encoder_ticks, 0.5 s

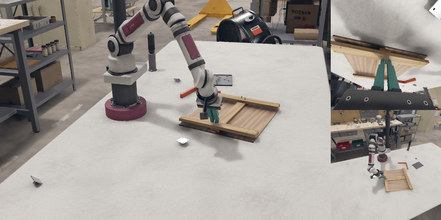R joints 30 49 97 19 66 -161, 386 -79 810, 5 55 -83, -100 8 -1, 6. Camera 624 -1317 1419, -30 86 -41, 95 31 -4
2385,2603,3147,2267,2798,220,6

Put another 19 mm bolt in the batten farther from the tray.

2385,2609,3146,2271,2793,217,0
